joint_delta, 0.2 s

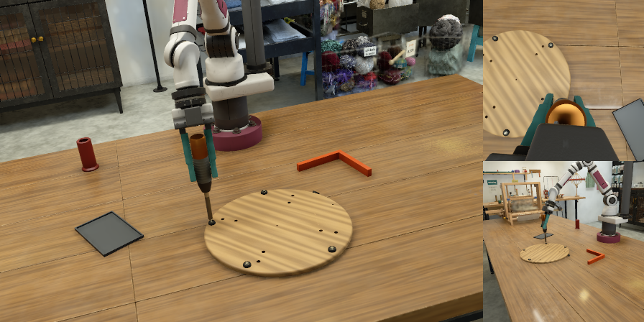R joints 24 27 108 13 27 -44, 446 -161 140, 40 -2 -92, -8 -100 -1, 32. Camera 1395 -280 634, -88 19 -45, 25 96 -10

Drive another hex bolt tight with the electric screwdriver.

R500504502506493497468
